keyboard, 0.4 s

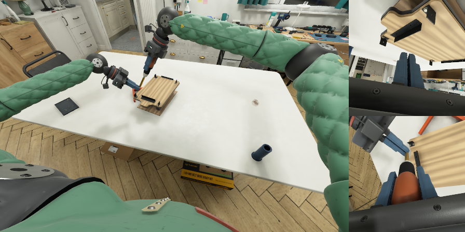R -125 315 583, -50 87 -5, 41 29 87, 34. L -206 432 574, 71 70 8, -11 0 99, 2. Camera 602, 0 76 65, 100 0 0

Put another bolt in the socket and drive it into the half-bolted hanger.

R> d2 r4 x34 L> x2
